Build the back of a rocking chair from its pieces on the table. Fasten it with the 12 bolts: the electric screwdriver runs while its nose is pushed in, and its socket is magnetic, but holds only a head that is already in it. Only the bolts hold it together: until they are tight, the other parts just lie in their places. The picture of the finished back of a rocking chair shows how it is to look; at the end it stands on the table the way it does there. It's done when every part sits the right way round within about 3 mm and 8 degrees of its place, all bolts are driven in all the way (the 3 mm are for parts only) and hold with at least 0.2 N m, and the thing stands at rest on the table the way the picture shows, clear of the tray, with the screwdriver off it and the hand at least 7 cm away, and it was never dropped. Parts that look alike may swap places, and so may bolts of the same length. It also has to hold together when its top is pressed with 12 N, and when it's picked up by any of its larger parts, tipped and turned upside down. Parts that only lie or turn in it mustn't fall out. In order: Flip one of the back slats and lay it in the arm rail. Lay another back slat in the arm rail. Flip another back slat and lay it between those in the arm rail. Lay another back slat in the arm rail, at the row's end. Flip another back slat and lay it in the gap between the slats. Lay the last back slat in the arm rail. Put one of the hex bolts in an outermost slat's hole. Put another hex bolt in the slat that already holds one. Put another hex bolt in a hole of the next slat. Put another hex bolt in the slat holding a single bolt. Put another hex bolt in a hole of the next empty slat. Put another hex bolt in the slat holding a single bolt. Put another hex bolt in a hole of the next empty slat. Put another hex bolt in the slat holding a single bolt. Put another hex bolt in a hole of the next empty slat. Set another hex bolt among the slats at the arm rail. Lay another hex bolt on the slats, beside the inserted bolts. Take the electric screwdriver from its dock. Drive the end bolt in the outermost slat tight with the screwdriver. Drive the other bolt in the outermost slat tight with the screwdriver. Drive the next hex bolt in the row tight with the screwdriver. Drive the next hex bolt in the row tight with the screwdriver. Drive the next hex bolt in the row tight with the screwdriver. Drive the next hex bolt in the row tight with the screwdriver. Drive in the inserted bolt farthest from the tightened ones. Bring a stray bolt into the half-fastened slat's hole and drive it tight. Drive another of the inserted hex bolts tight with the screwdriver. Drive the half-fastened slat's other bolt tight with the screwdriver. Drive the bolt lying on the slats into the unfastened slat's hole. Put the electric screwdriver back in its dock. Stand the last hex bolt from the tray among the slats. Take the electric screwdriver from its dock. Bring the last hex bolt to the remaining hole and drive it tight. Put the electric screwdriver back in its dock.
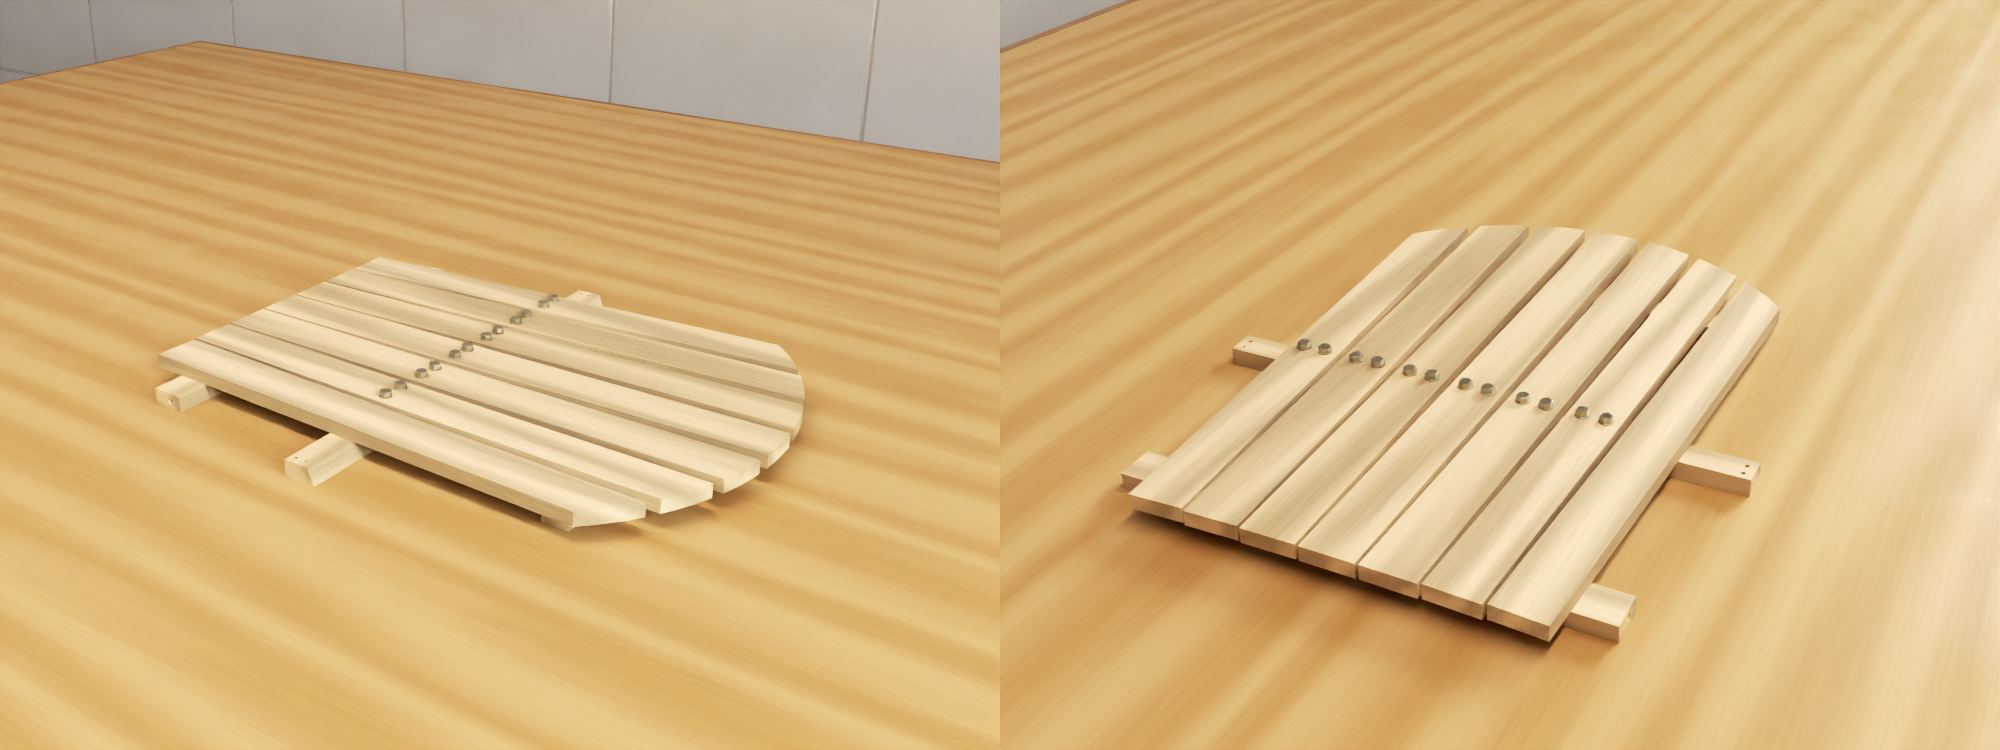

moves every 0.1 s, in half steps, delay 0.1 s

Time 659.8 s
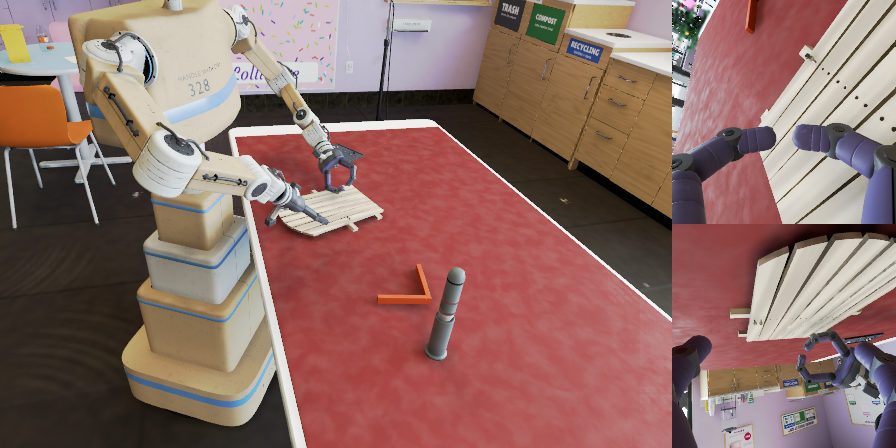C534 R491662511542565564428481566110t500436646i500563647e430591427 L519672561547545424433574502009t500513629i500488629e458619656

L499482568558544451500t500498500i500503500
L502484566557548453500t500502502i500497503
L503484569555550452500t500502502
L502486566554552456500t500501501i500498502
L501488568554556458500
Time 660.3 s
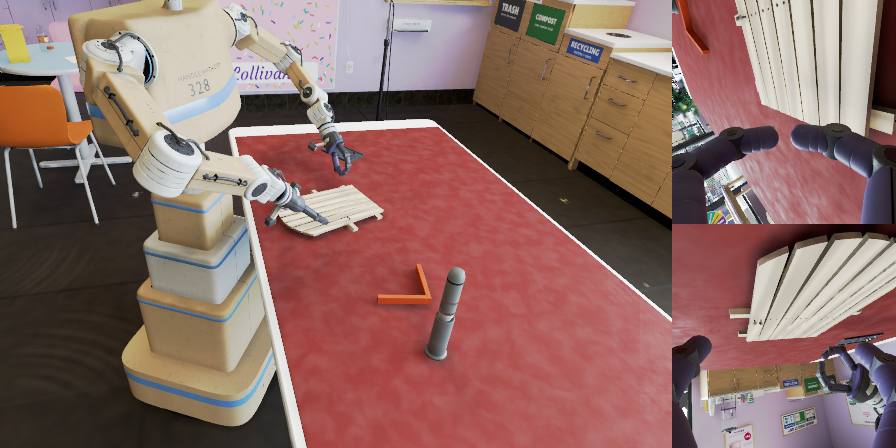C534 R491662511542565564428481566110t500436646i500563647e430591427 L520669580542562434484577562009t500513630i500488630e462602668

L501488570553558460500t500499500i500501500
L500492572551562461500
L500494572551564463500
L501496570548564467500
L499500568547568469500
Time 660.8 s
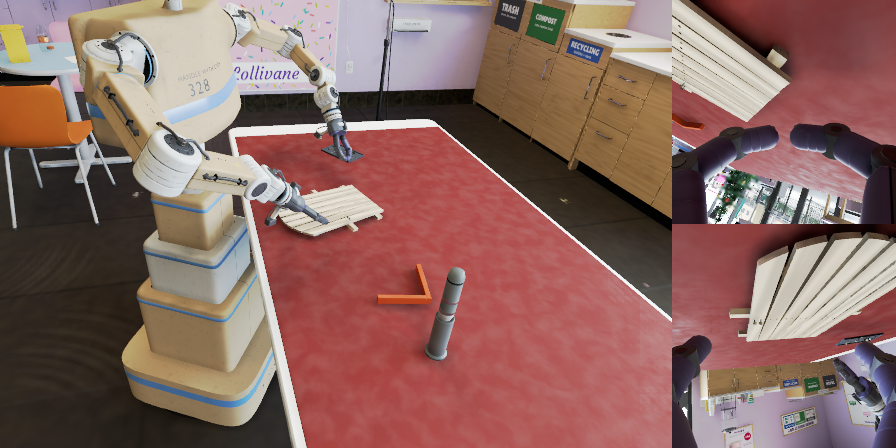C534 R491662511542565564428481566110t500436646i500563647e430591427 L520667600534578446548535580007t500512630i500489631e462590674

L500504566547570471500
L499506568546572473500
L500508566543574476500
L502508566541576477500
L501508568540578481500
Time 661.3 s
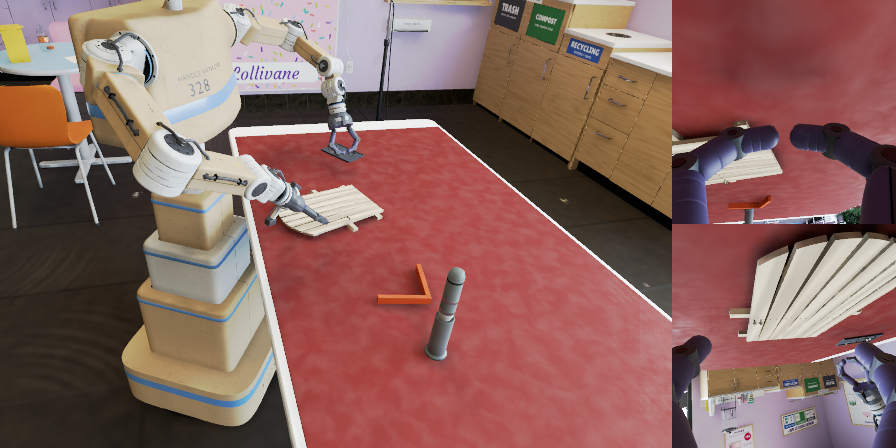C534 R491662511542565564428481566110t500436646i500563647e430591427 L521670618524589461593491537007t500512630i500489631e463584675

L503508571539580483500e521486489
L503510569536580487500
L501512568534582488500
L501516568533584492500
L501518570532586496500
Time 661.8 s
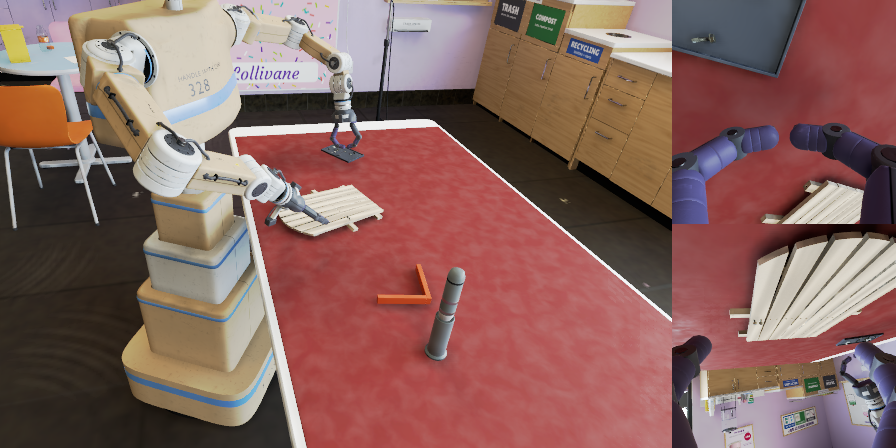C534 R491662511542565564428481566110t500436646i500563647e430591427 L521674637514597478589478460007t500512630i500489631e467581674

L501518568529586499500
L500516566527582501500
L497516561522576502500
L497514553520566503500
L496510538514548503500
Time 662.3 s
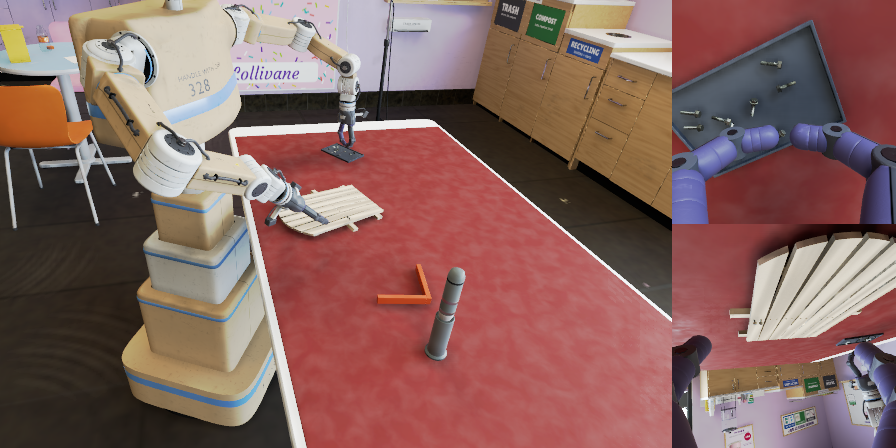C534 R491662511542565564428481566110t500436646i500563647e430591427 L521679654503600493542492410007t500512630i500489631e473582668

L498504524510532502500
L497500512506518501500
hold
hold
hold
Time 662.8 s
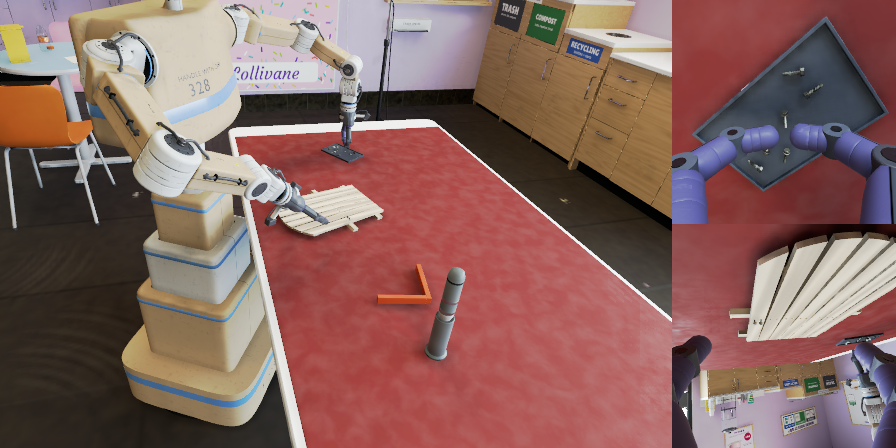C534 R491662511542565564428481566110t500436646i500563647e430591427 L521681661500600500517500401007t500512630i500489631e475582666

hold
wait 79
L497508497
L497526497
L497534497
L499526498
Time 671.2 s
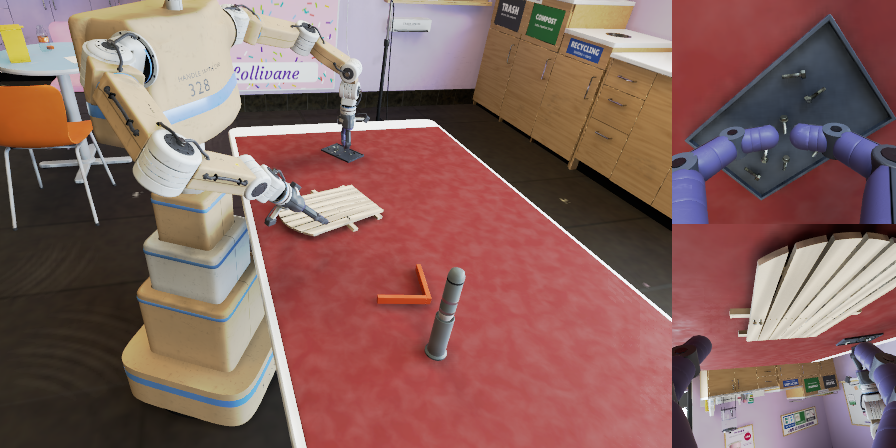C534 R491662511542565564428481566110t500436646i500563647e430591427 L521685661500600500517500401007t500512630i500489631e476584665

L498514500
L496504499
hold
hold
L498496500
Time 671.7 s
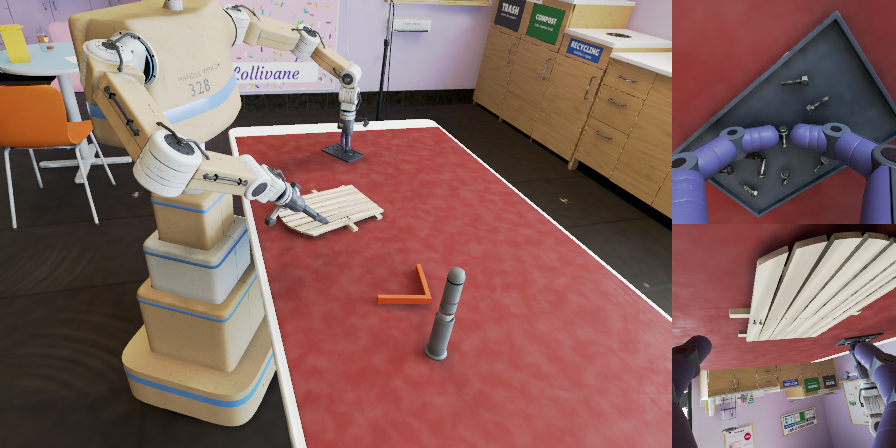C534 R491662511542565564428481566110t500436646i500563647e430591427 L521688661500600500517500401007t500512630i500489631e477586663

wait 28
Lt500495500i500505500
hold
Li500505500
Lt500501500i500501499
Lt500500499i500503498
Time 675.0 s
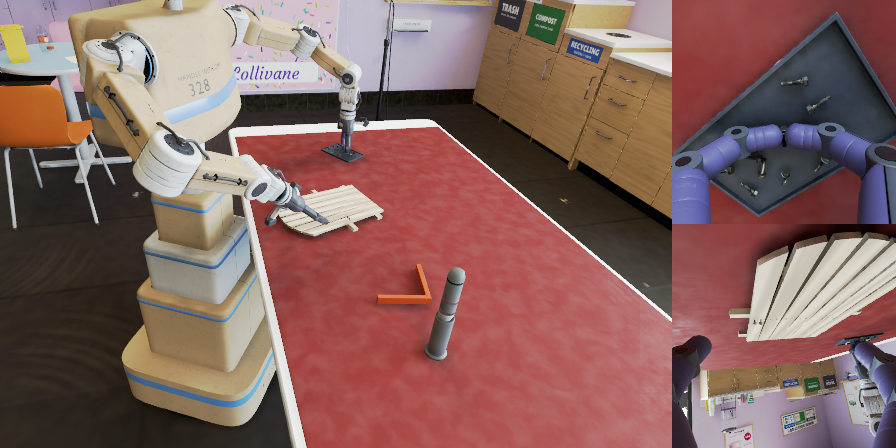C534 R491662511542565564428481566110t500436646i500563647e430591427 L521688661500600500517500401001t500509630i500491631e477586663

L498498500
Lt500497499i500503499
hold
hold
Lt500498499i500504498
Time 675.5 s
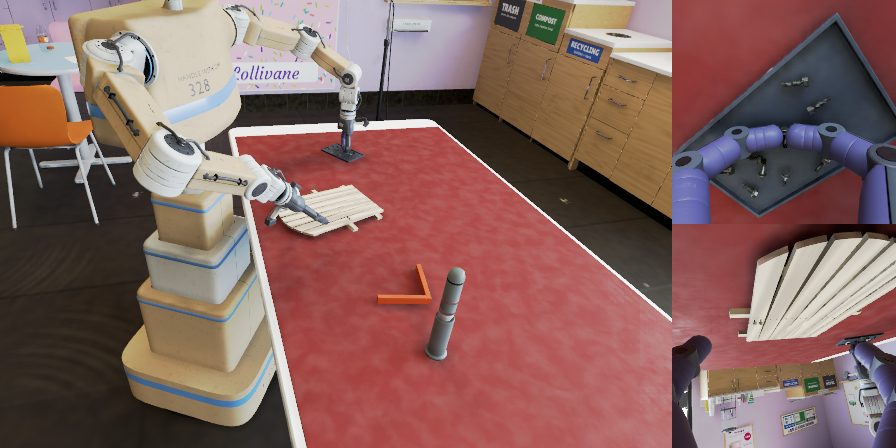C534 R491662511542565564428481566110t500436646i500563647e430591427 L521688661500600500517500401001t500509630i500491631e477586663

hold
hold
L496488499t500496498i500507497
L496474499i500507496
L499472498
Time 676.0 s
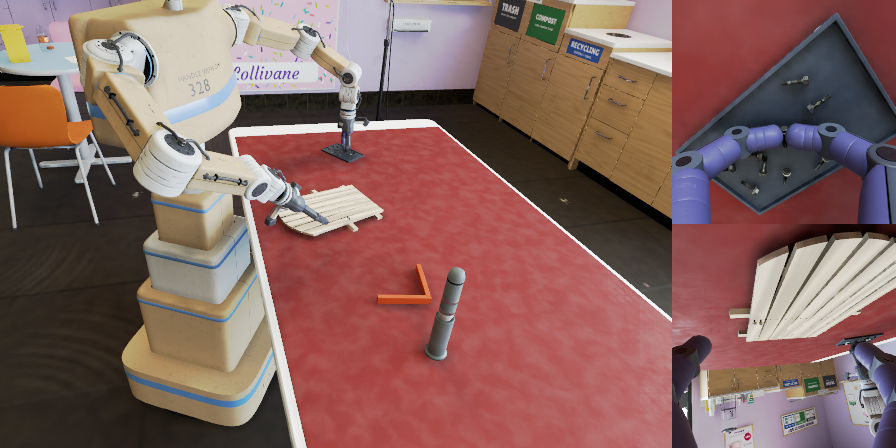C534 R491663511542565564428481566110t500436646i500563647e430591427 L521687661500600500517500401001t500509630i500492631e477586663

L499484498t500496497
hold
Li500507496
hold
hold
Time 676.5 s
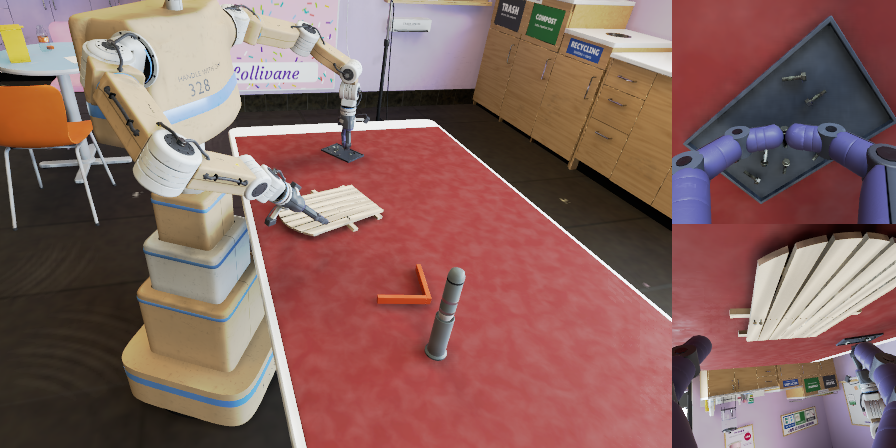C534 R491662511542565564428481566110t500436646i500563647e430591427 L521685661500600500517500401001t500509630i500492631e476584664

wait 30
L497496497500498500500
L498494493498492500500
L497494487497484497500
L497494481495476497500
L495494472491470496500
L496492466488462497500
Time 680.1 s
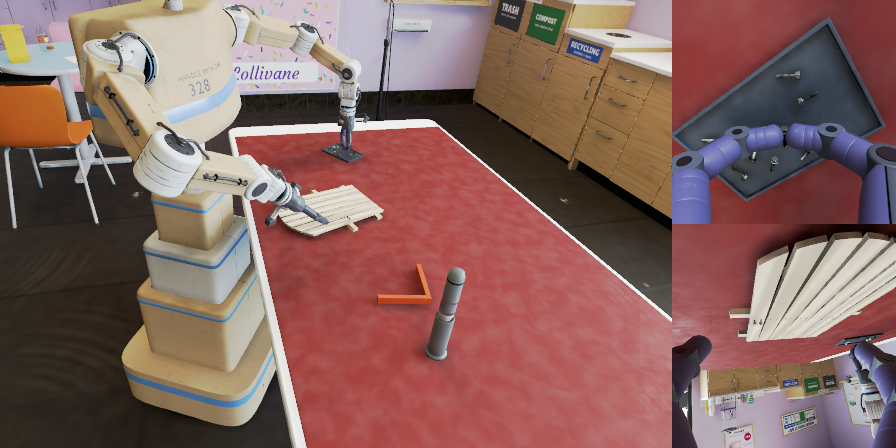C534 R491662511542565564428481566110t500436646i500563647e430591427 L521684658502600498528497404001t500509630i500492631e475584665

L497492464488456497500
L498492460488456497500
L495494462486458497500
L493494463486456498500
L495494464485456500500
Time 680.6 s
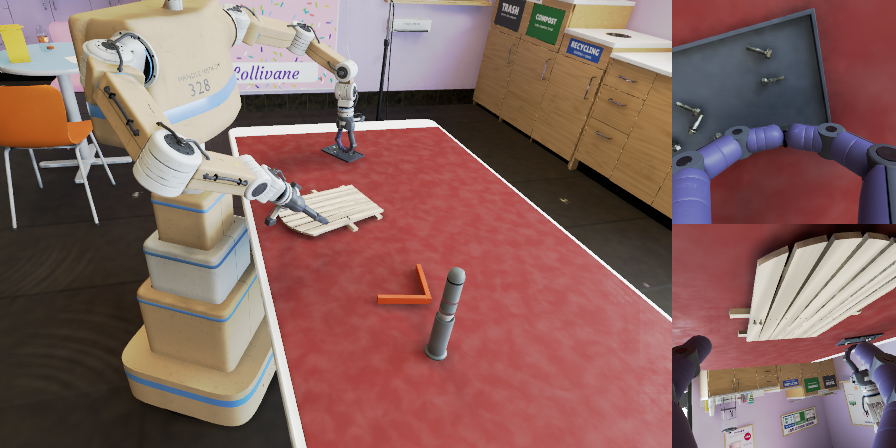C534 R491662511542565564428481566110t500436646i500563647e430591427 L521683650506599490558488419001t500509630i500492631e471585669

L497492464485458500500
L497492464484458500500
L495492464483458502500
L495492462483458504500
L497492464483458504500
